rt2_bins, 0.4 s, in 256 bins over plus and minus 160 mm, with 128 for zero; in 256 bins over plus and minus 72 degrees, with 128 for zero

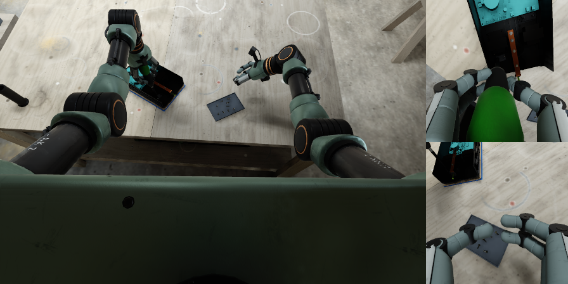R 659 -91 146, 30 64 -71, 82 -55 -15, 9, tips 0 -13 129, 12 13 131, -12 12 131. L 636 262 167, 0 2 -100, 65 -76 -2, 20, tips 0 20 145, 12 -15 146, -12 -17 146. Base. Camera 110 0 830, 36 0 -93, 1 -100 0

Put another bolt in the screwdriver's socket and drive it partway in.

0 128 128 128 128 128 128 237 128 128 128 128 128 128 128 128 128 127 128 126 128 128 127 245 128 128 128 128 128 128 128 128 128 128 128 128
